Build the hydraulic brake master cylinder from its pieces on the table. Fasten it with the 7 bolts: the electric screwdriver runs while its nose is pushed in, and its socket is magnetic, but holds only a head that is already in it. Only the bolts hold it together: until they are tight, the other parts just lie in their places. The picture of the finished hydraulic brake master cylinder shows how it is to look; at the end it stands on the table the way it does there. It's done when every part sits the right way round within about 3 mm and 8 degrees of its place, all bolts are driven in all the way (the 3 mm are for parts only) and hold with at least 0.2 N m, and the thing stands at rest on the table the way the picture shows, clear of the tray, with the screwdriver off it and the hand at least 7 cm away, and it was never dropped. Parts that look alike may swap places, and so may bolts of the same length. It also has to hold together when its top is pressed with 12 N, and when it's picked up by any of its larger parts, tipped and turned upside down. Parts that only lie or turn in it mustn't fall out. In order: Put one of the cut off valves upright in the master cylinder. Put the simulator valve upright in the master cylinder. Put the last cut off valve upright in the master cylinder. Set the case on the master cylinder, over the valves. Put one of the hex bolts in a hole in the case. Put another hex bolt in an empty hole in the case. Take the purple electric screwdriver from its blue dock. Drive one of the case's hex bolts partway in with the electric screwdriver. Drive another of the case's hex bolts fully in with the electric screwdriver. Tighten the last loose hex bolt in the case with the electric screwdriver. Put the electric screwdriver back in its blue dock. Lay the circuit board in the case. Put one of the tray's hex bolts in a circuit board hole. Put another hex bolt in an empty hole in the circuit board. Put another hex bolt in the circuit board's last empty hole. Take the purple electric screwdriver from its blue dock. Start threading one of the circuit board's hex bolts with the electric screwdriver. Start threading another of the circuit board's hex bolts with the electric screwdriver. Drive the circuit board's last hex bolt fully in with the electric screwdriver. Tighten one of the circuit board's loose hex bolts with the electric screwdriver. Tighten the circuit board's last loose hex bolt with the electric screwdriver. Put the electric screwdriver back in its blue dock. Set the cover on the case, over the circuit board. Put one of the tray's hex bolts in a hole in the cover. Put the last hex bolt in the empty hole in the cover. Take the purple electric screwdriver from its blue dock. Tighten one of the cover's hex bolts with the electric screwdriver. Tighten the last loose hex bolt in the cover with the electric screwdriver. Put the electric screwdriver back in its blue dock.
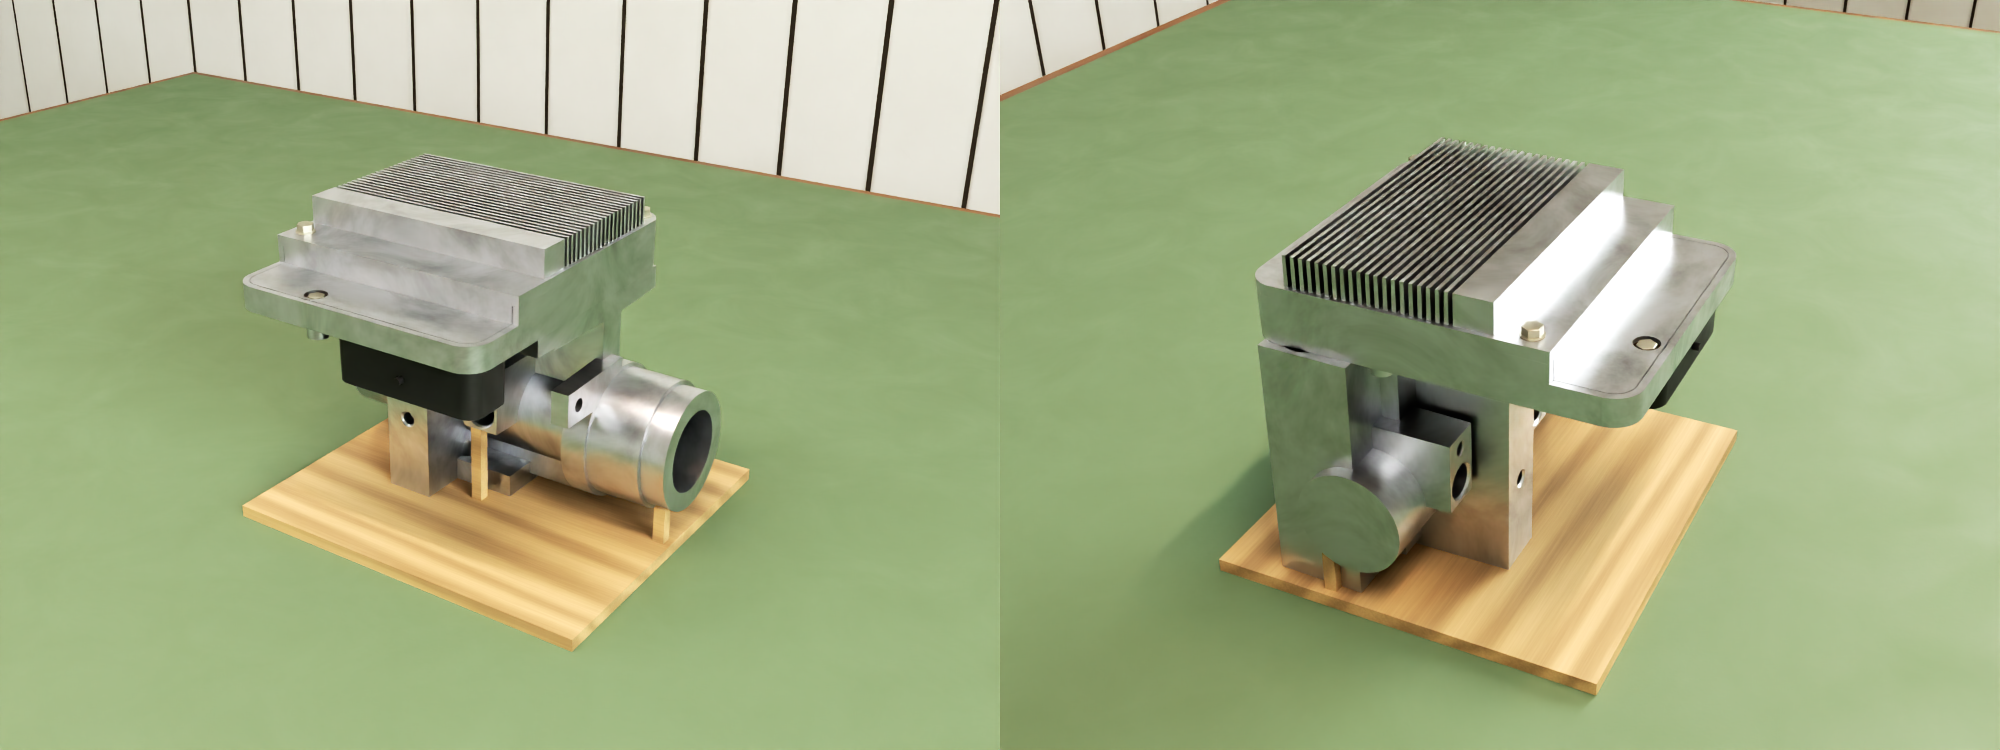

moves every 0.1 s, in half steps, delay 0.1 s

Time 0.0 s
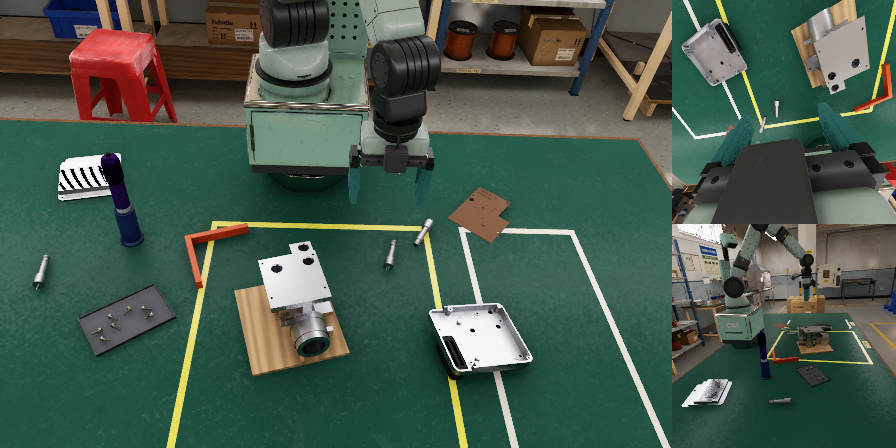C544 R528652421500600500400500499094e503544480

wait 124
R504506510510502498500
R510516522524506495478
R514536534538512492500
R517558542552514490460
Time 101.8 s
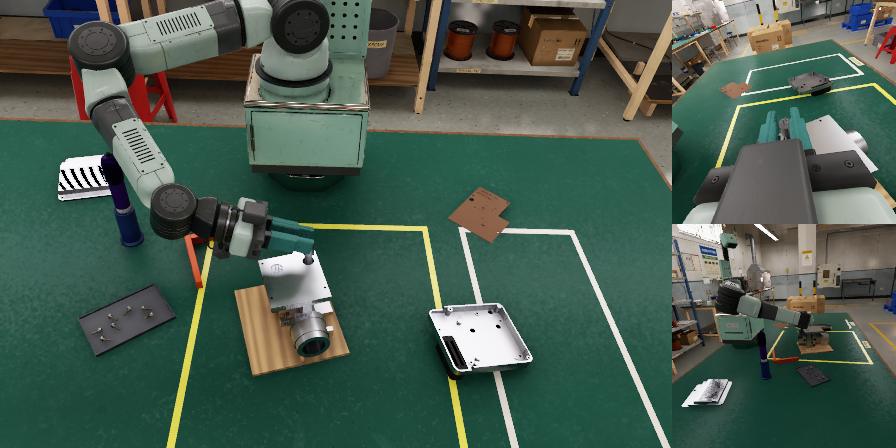C544 R499677421597526501502499400019e403630484

R500510500
R500510500
R500510500
R500510500
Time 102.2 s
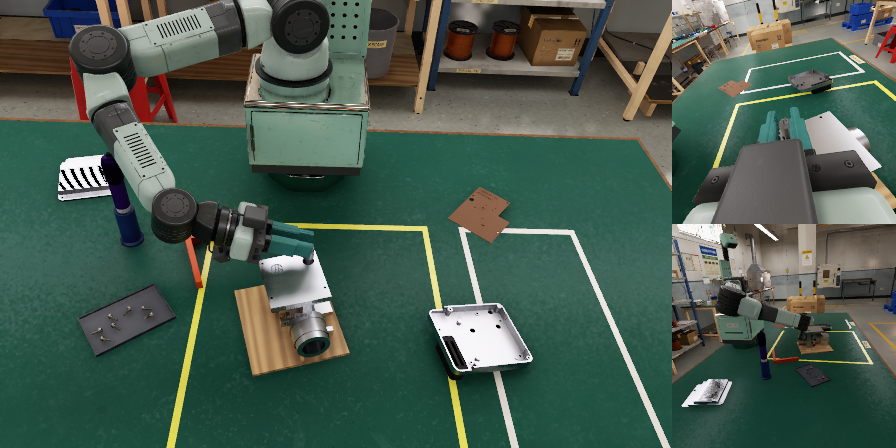C544 R499680421597526501502499400019e403632484

R498510499
R498510499
R500510500
R500510500
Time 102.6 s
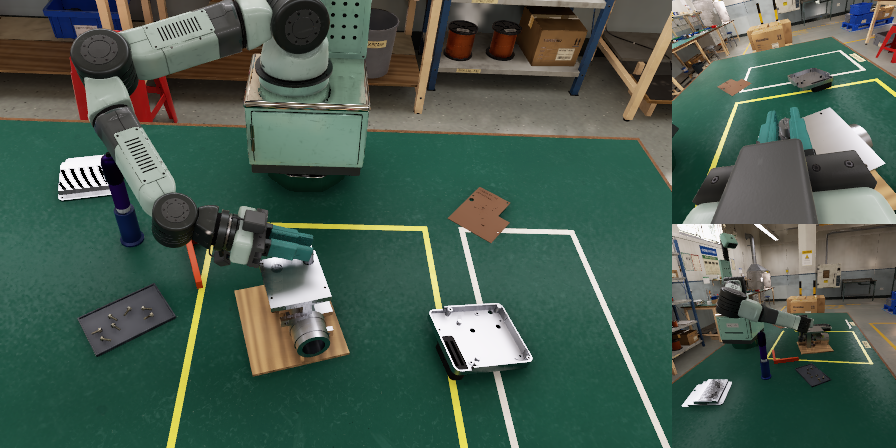C544 R499682421597526501502499400019e404634483

R500510500
R500510500
R500510500
R500512500
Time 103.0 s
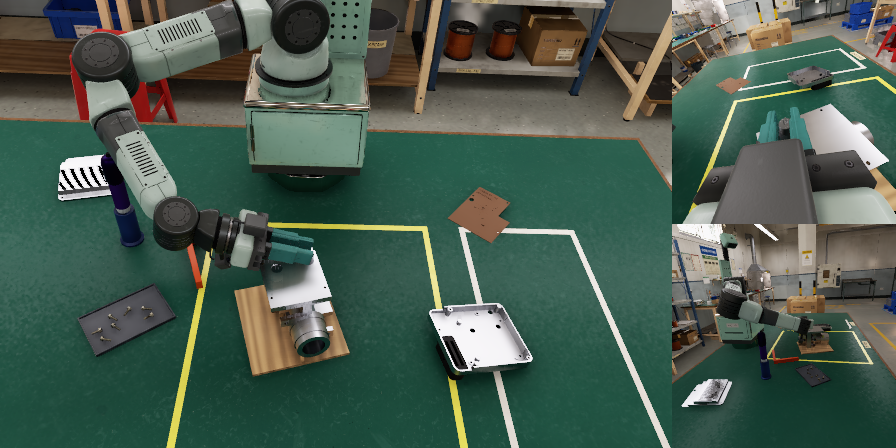C544 R499684421597526501502499400019e404635483

R500510500
R500506500
hold
hold
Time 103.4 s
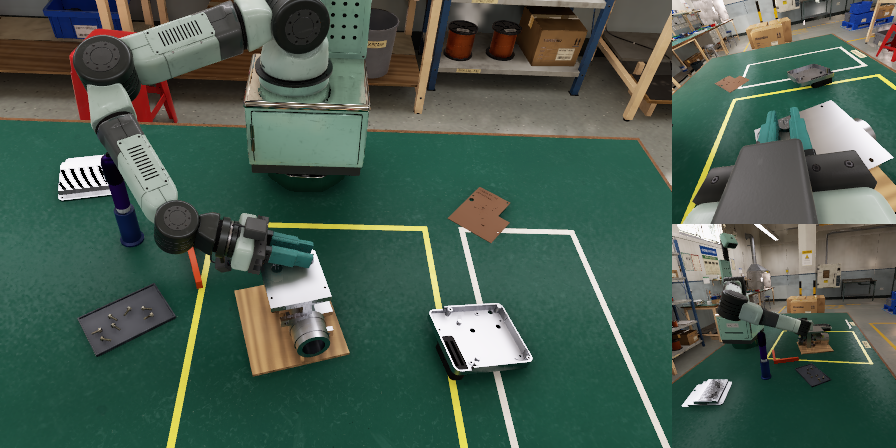C544 R499686421597526501502499400019e404636483

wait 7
R500500500500500500515
R500500500500500500509
hold
hold
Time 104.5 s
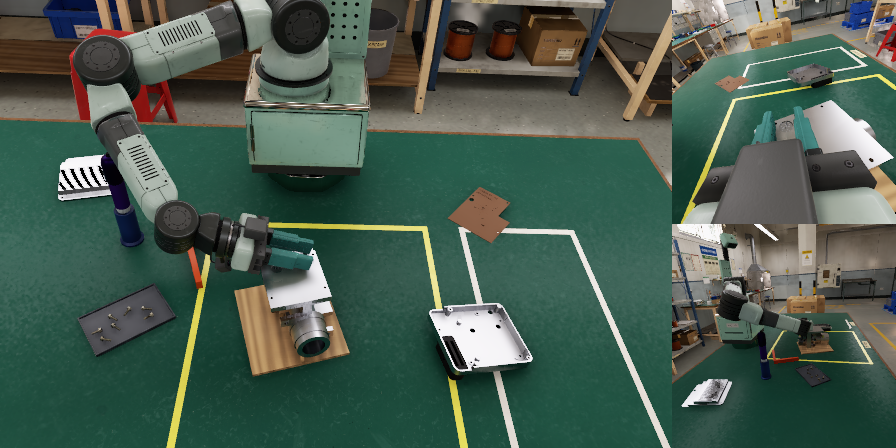C544 R499686421597526501502499400034e404636483

hold
hold
R500498500
R493488501
R484476502
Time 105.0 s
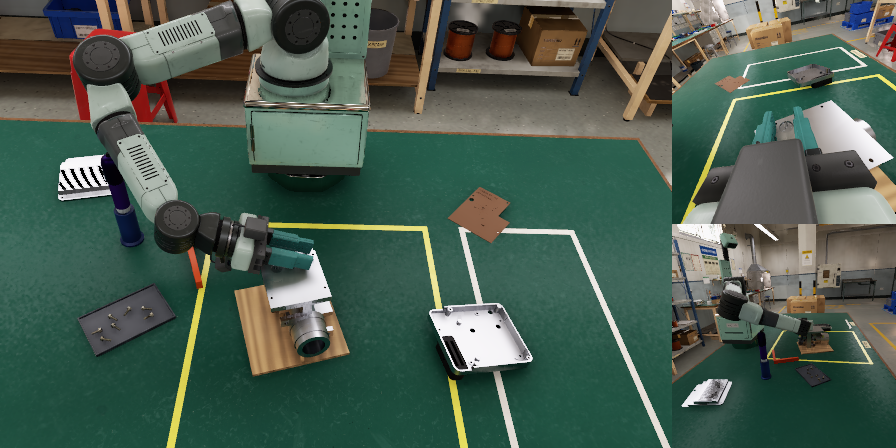C544 R499686421597526501502499400028e404636483

R480472500
R480474500
R487484501
hold
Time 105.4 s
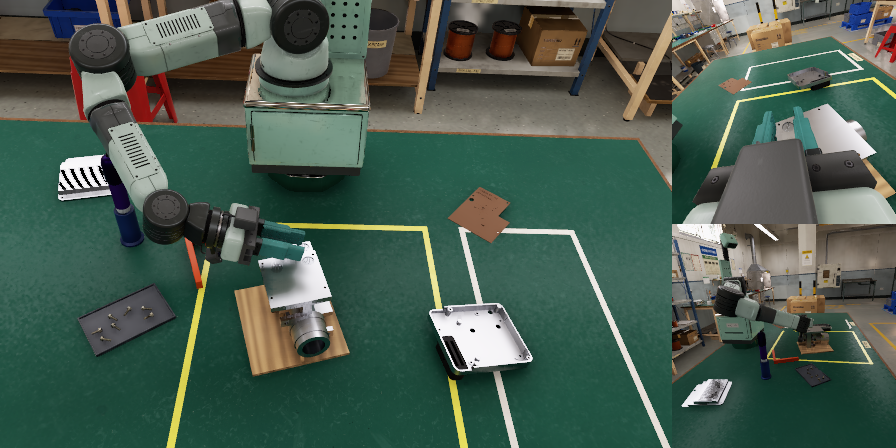C544 R495680421597526501501499400028e403632485

hold
hold
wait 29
R500498500499500502500
R503492499497500512500
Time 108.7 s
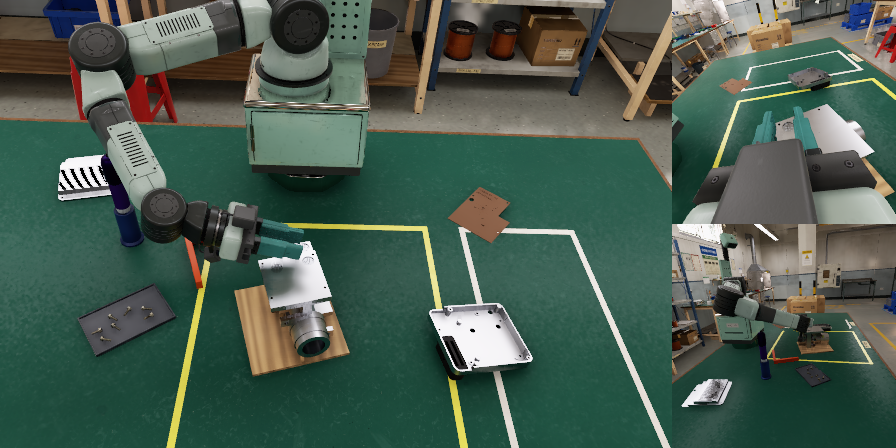C544 R495680421597526501502499400028e403632486

R505488498496498524496
R507492499492496540500
R507500499491494553491
R506504501491494557500
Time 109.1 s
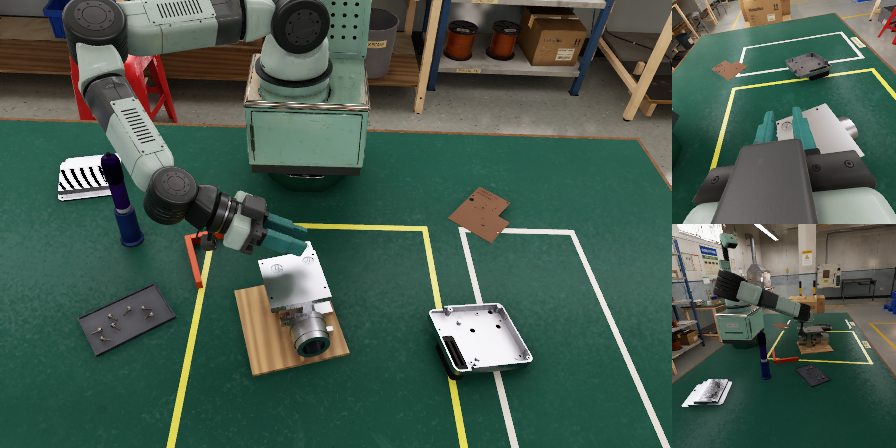C544 R496678421588547501504495400019e404618482

R504506502490492559496
R502506501489490561500
R501506498491490561495
R500506500494490560500
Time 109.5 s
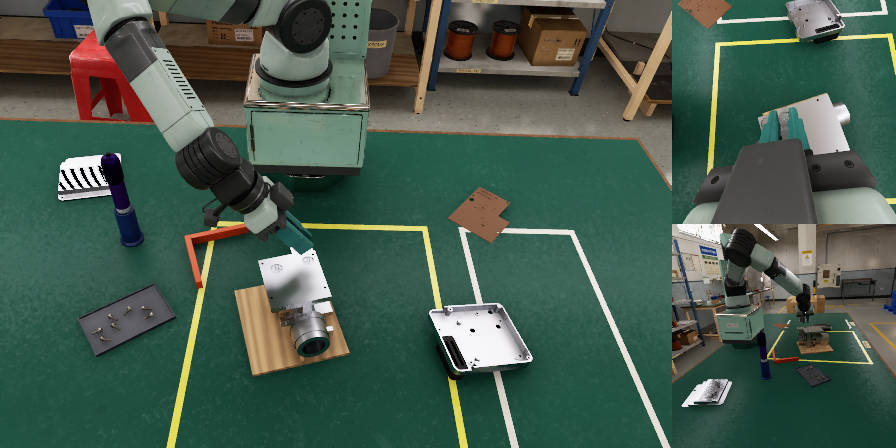C544 R497680421559581501514491401009e419586472

R502504501494488560500
R501504498494488560500
R501504498497488558500
R503510499498492545500
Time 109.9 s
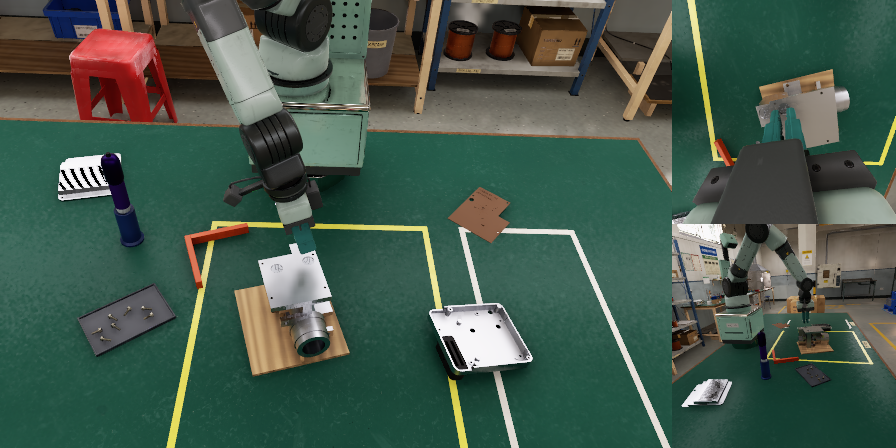C544 R497681421518598501525496403009e451563464

R504518500498494530500
R502526501500498515500
R500528500
R499518502
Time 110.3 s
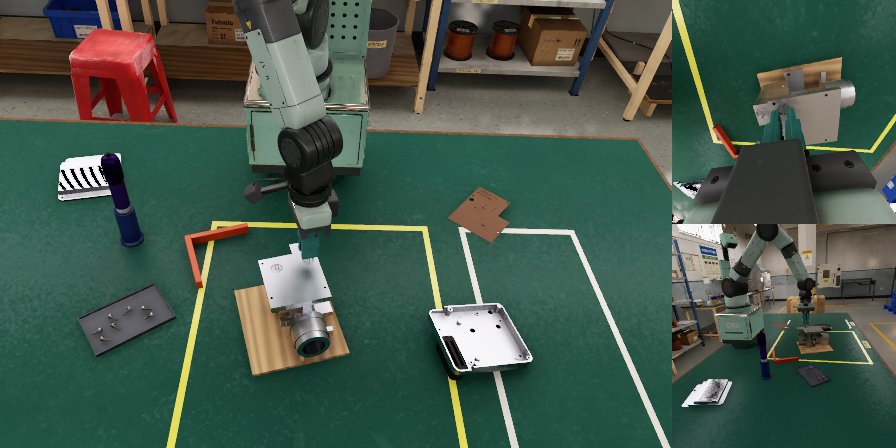C544 R498685420500600500529500404009e470559459

R499506502
hold
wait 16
R500500500500502500500
R500500500500512500500
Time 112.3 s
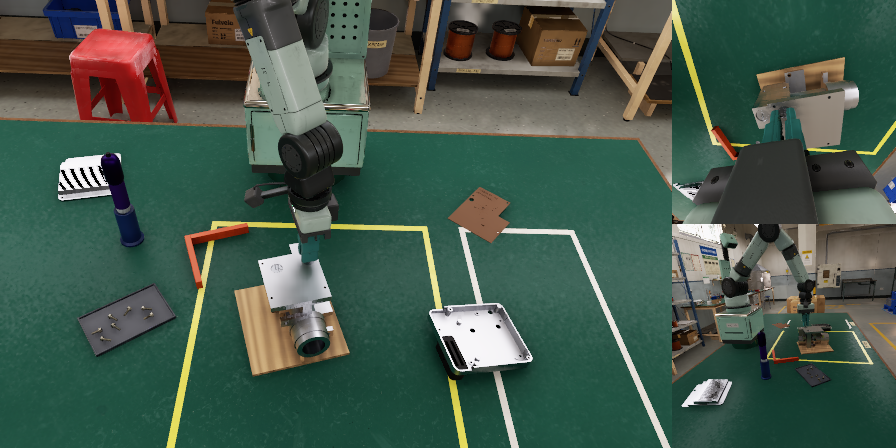C544 R498686421500600501529501404009e470561458

R500500500500524500500
R503500499500538500500
R501500498500548500500
R500500500500552500500
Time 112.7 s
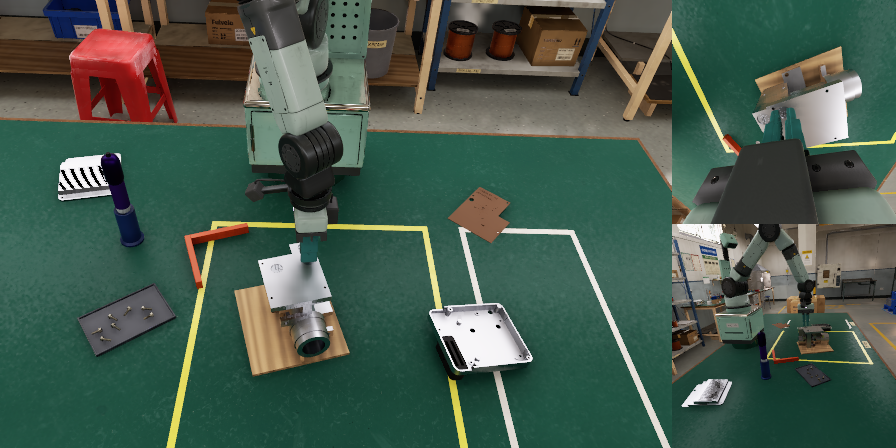C544 R498687420500600501507501400009e472560458

R499502502500550500500
R502502501500542500500
R500502500500532500500
R500508500500516500500
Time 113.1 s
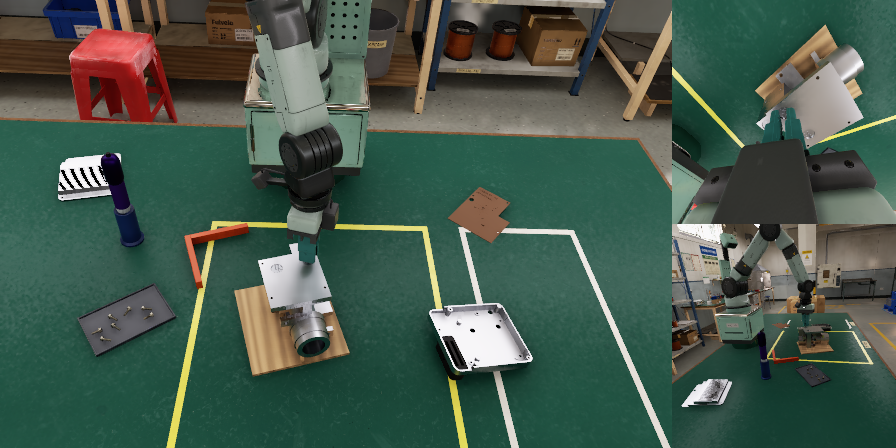C544 R498687421500600500473500404009e476559458

R500514500500506500497
R500512500
hold
hold
